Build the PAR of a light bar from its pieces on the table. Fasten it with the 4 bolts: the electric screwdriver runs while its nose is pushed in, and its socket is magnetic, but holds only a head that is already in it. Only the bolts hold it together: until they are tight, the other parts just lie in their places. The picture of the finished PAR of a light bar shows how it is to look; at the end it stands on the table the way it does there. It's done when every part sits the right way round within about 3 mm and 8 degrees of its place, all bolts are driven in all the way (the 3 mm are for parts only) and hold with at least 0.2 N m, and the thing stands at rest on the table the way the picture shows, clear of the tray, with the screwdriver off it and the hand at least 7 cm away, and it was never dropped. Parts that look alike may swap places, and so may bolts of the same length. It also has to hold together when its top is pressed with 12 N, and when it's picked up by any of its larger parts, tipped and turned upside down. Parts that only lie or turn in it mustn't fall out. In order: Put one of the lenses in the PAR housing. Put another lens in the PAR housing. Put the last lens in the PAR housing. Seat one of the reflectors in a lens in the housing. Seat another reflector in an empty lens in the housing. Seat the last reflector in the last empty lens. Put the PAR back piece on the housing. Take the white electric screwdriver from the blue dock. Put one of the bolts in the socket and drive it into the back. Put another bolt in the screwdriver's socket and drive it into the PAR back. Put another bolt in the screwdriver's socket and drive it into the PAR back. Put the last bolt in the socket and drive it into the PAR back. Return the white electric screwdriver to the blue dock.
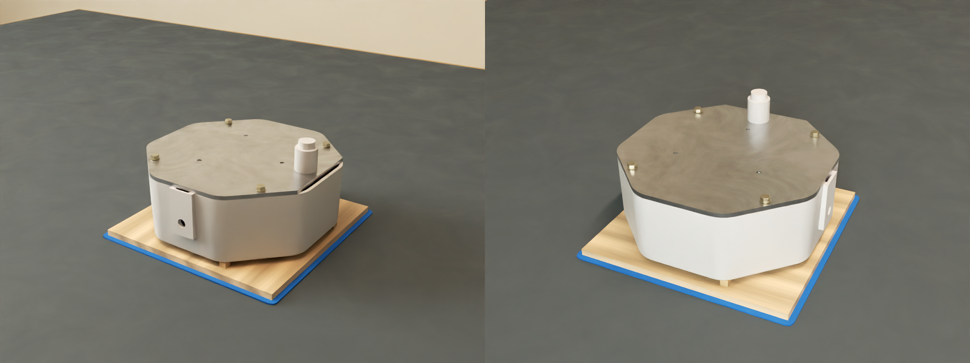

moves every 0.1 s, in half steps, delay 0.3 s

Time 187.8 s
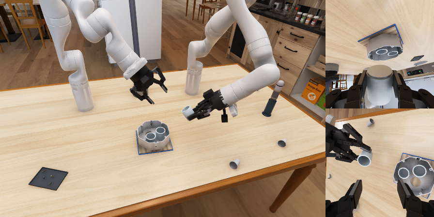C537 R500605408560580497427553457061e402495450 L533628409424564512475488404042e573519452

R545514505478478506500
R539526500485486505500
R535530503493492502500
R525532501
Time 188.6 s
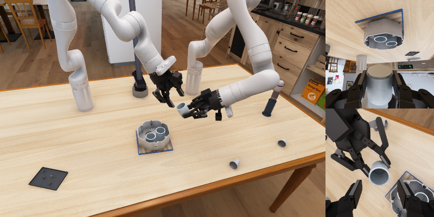C537 R518611410554584491440531427061e416498444 L528625409418555513485500401042e575522449

hold
hold
hold
hold
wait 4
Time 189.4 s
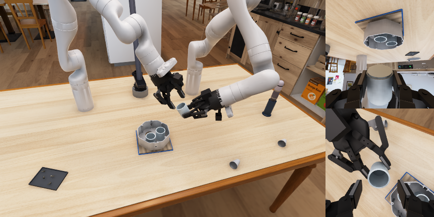C537 R518612409554583490440531427061e418499444 L528625409418555513484500401042e575522449

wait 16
R502500501
R506506500
R513516501
R515526500
R518528498
R513524499
R509516499
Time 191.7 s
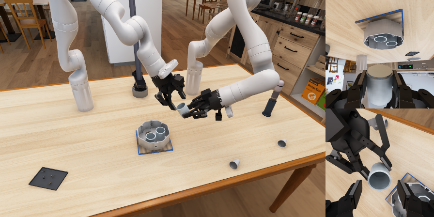C537 R520614410554583491440531427061e419499443 L528625409418555513484500401042e575522449

R503506497
hold
R500500500
R500500500499500502469
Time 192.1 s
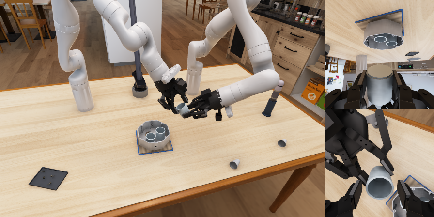C537 R522619409554583491440531426061e423501440 L528625409418555513484500401042e575522449

hold
R500498500500500500500
hold
hold
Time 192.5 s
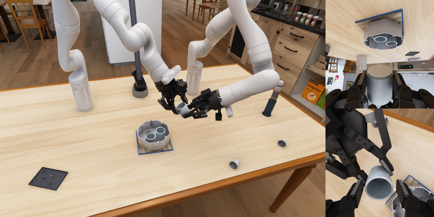C537 R522619409554584490439530426047e424502440 L528625409418555513485500401042e575522449

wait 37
L500500500500500500520
hold
hold
hold
hold
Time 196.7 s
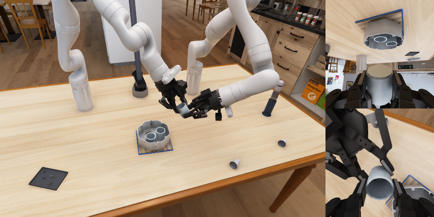C537 R522619409554584490440531426043e424501440 L527625409418555513485500401042e575522449

hold
R497496501 L503498499
R493488502 L510494497
R481482503501502503500 L522488494
R467480506504504506500 L535480492498500499500
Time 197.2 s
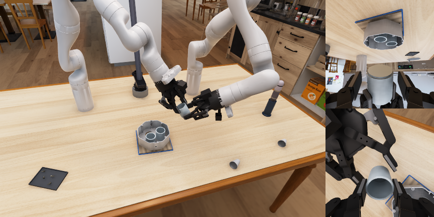C537 R522619409554584490439531426043e424501440 L527625409418555513485500401062e575522449

R451496509509510514500 L543478489494504498500
R435524511516516526500 L549482485487510495500
R423554515518522535500 L546492482478516491492
R412568515519526540500 L540504479468522488500
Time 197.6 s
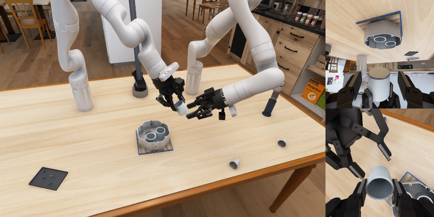C537 R518616410552585491438530428043e421500443 L532623409418555513484499401062e576521450

R412572515516526541500 L535512477463528485500
R420568512515524538500 L534518475461532485500
R435568511511520532500 L533520472462534483500
R450572508508514524500 L531520471462536483500e486498497
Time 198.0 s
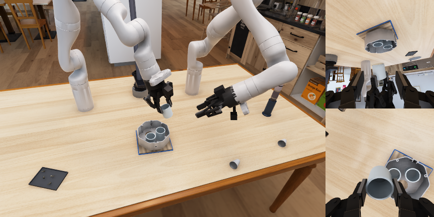C537 R503624413532594495423524441043e424500446 L541621405423562512474486405055e578521451

R467574508504508517500 L530520473464538482500
R483568504 L532520474464538482500
R494558504501502503500 L532520474466540482500
R497548501 L531520476467542480500
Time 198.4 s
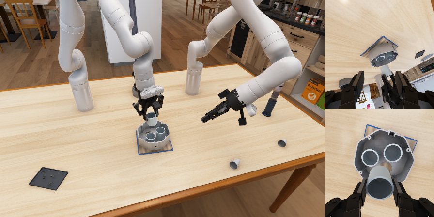C537 R489638415511599501411510455043e433504443 L548625399433574511449465421054e577521451

R502534501 L532520474469542479500
R502522501 L530520473471542480500
R501512503 L531520471473544481500
L528522472476546480500
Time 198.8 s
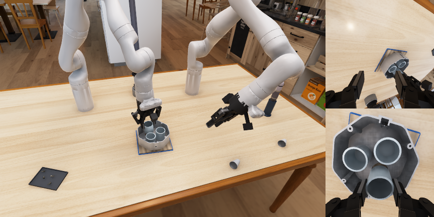C537 R487651416507600502410507457043e441509438 L555629393446584509425457450054e576521451

R502500501 L530520473478546480500
L534518473478546479500
L536520473481546477500
L532516474483548478500
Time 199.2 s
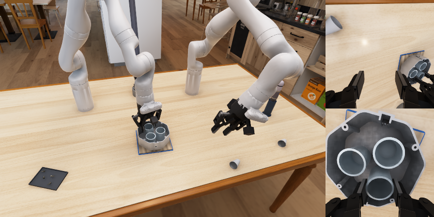C537 R487654416507600502410507457043e443511437 L561633387461592507409462485054e574521449

L531518476485550479500
L534518475487550480500
L533520476489548479500
L531522476491544479500
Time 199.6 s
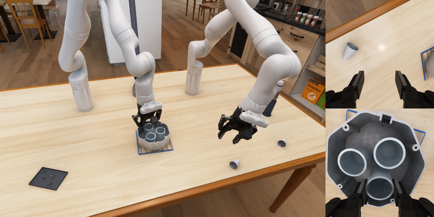C537 R487654416507600502410507457043e443511437 L568637381476597504405476522054e572522448

L525528480494538483500
L519534484495532485500
L511540487496522488500
L505546493498512493500
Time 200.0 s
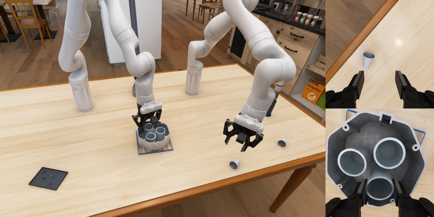C537 R487654416507600502410507457043e443511437 L575641376492600501417492555054e570524445

L503544499500506496500
L503530499
L499516497
hold
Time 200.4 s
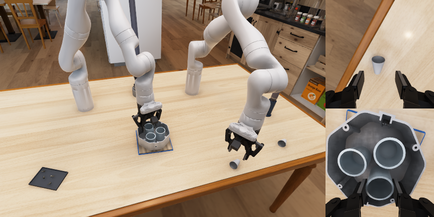C537 R487654416507600502410507457043e443511437 L578649374500600500427500568054e569528441

hold
hold
hold
hold
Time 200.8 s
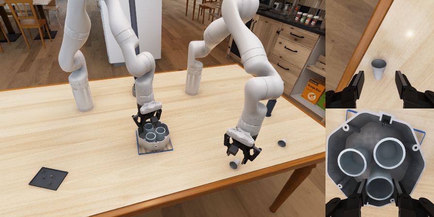C537 R487654416507600502410507457043e443511437 L578654373501600500428501569054e569530440

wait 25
L500502500
R499504502 L502506501500502500500
R499508502 L502516501
R499510502 L502528501500504500500
L500538500500506500500
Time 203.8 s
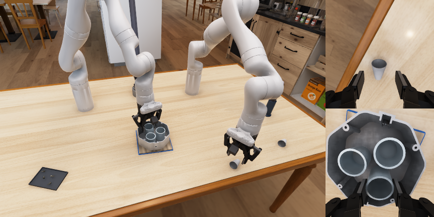C537 R487654416507600502410507457043e443511437 L578654373501600500428501569054e569530440

R496502499 L501538498500506500500
R494500498 L499534497500506500500
R496500499499502504500 L499522497
R498502499495502507500 L501514498500502500500
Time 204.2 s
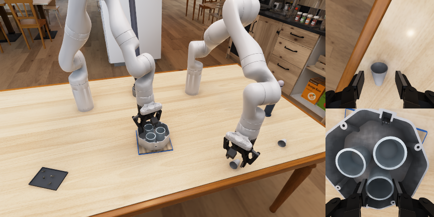C537 R487655416507600502410507457043e443511437 L578660373501600500430501572054e570532438

R500504500494500509500
R501504498494500509500
R501504498
R501504498499500504500
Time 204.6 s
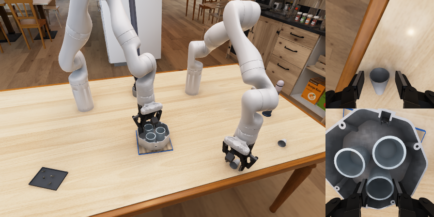C537 R487655417505600500410504457043e444511438 L578664373501600500432501573054e571535436

hold
hold
L500500500500500500470
hold
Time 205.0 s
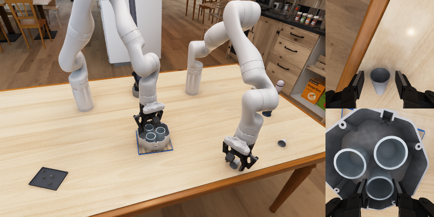C537 R487656417501600499410500457043e447512440 L578664373501600500432501573054e571535436

hold
hold
hold
hold
hold
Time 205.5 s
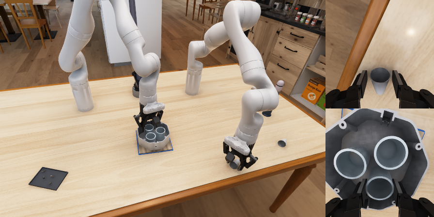C537 R487656417501600499410500457043e448512440 L578664373501600500432501573034e571535436

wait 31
R498504499500500500514
R498504499500500500510
hold
hold
hold
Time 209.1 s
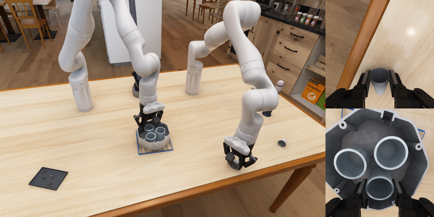C537 R487656417501600499410500457045e448512440 L578664373501600500432501573033e571535436

hold
R502496501 L500498500
R502490501 L500492500
R502482501 L500480500499500502500
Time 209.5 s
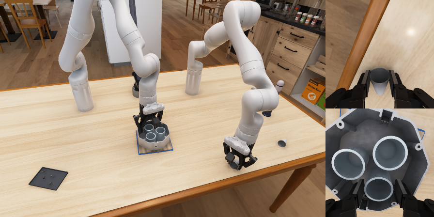C537 R487656417501600499410500457053e448513440 L578664373501600500432501573033e571535436

R502472501 L499464502499496502500
R503462499499504497500 L493456506502490505500
R507454498500508496500 L484458513504478512500
R509452499500514494479 L476464518504466517500
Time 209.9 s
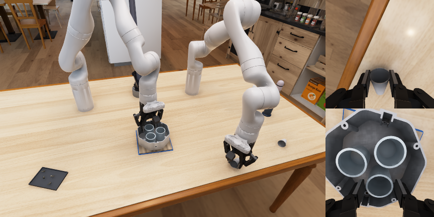C537 R487654417501600499410500457053e447512441 L578662373500600499432501573033e571534437

R514452497499518491500 L467472524507456520500
R515454495501522487500 L460476525510452523500
R518456492500526485500 L461478528512450524500
R518460492500530483500 L462478532514450525500
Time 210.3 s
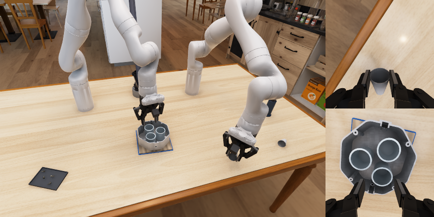C537 R489644417504600498407503464041e441507444 L574653376492600501420493559033e572530441

R521462495503530482500 L460478531516452524500
R520464497503532482500 L459478529521454523500
R519464495504532480500 L461480528523454524500e507498503
R521464495505532481500 L464480527523454524500
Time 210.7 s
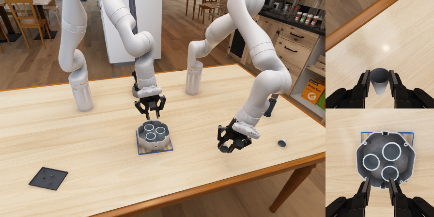C537 R493635416515599496403514482032e434503448 L566648382474597503407474526033e575527444

R518466492505532481500 L462480526525454523500
R521466495507530481500 L461478528528454522500
R519464495508530480500 L461478528529456520500
R521464495508530480500 L464478527531458521500
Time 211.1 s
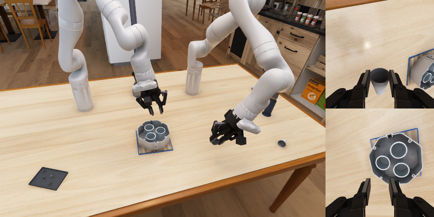C537 R497628415527596494404527506032e428500451 L558644388457590507410458489033e577526446

R519464497510528480500 L461476528532460521500
R520464497512528481500 L460474530534460522500
R521464495513528479500 L460474531537462521500
R523466496513528479500 L462472530537464521500
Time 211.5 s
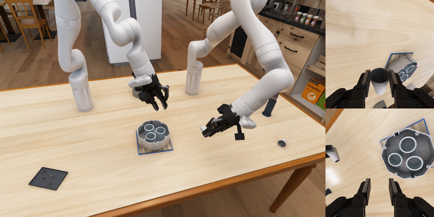C537 R502621414539592492412540528032e422497453 L550640394442581509426452453033e578525447

R521470495512526481500 L460474530539466520500
R523472496511522483500 L461476528541468521500
R521480495510520485500 L462480526544470519500
R523484496510518485500 L464482525544470519500
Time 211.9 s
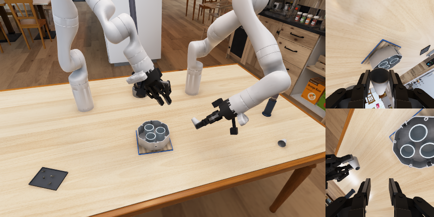C537 R506614413550586491427548548032e417496455 L542634400428569511450460424033e580525447

R523492496510514487500 L463482524542472519500
R523500496508512490500 L466482521538478517500
R523510496505508493500 L474486516530484512500
R523514496502504494500 L485490511519490507500
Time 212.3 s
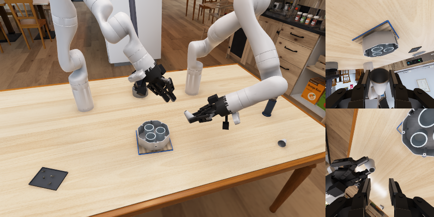C537 R511610412558581490440551561032e414495455 L534630406417555513473482405033e581527446

R519518497501502496500
R514516497 L497498501503500503500
R510514497
R508508497
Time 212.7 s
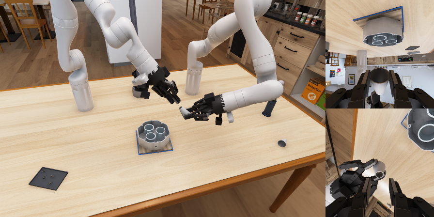C537 R516612412561579489445551566032e417497451 L529627409412546513484498401033e582528445

R506506502500500500500 L500500500498500499500
hold
hold
hold
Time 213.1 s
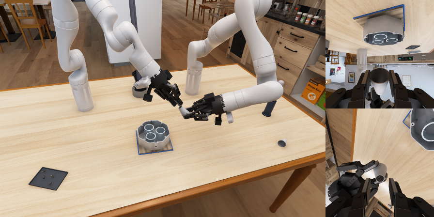C537 R518614411561578489445551566032e419498449 L529627409412545514484499401033e582529445

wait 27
R503502499
R504506500
R507510498
R509512499
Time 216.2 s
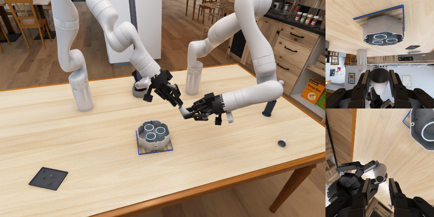C537 R518615411561578489446551566032e420498448 L529627409412545514484498401033e582528445

R507510498
R506508500
hold
hold
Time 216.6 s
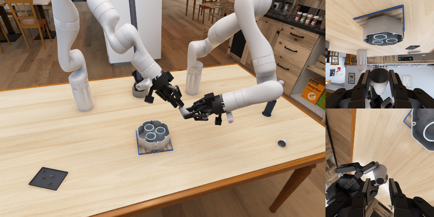C537 R519616411561578489446551566032e421499447 L529627409412545514484498401033e582528445

hold
R500500500500500500481
hold
hold
hold
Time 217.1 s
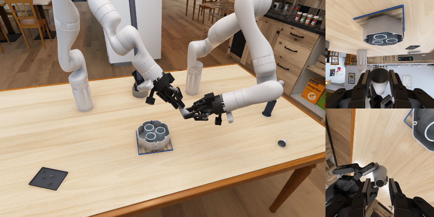C537 R520617411561578489446551566032e422499446 L529627409412545514484498401033e582528445

hold
hold
R500500500500500500496
hold
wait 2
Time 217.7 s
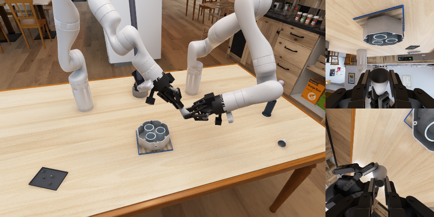C537 R520617411561578489446551566017e422499446 L529627409412545513484498401033e582528445

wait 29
L500500500500500500519
hold
hold
hold
hold
hold
hold
hold
R497496501 L504498500
R492490503 L510494497
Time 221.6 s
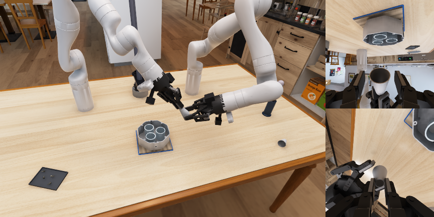C537 R520617411561578489446551566017e422499446 L529627409412545514484498401052e582528445

R483484504499500502500 L523488496
R474482505502500507500 L539480494498502499500
R473490504503500514500 L554480493494504498500
R474508505504500523500e525500540 L556484494489506496500
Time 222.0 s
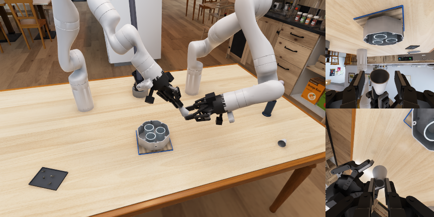C537 R519616411561578489446551566017e421499447 L530626409412545514484498401052e582528445

R474524505503500529500 L555490498485508494505
R472536506505500536500e566514535 L561498498478512491500
R468548505506500545500 L572506496468518488500
R466558504507500552500 L579512497461524485497
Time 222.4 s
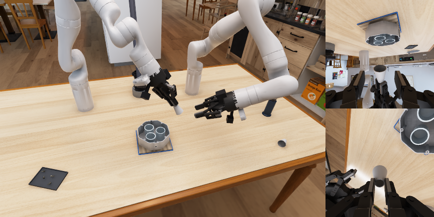C537 R513615413552585491440544567017e421497453 L541623408413548514481493402052e586528447

R468556500505500552500 L577512496458530481500
R470556499506500545500 L577514496458532481500
R475554499505500536500 L579516497458534481500
R482552497503500525500 L582520498461534480500
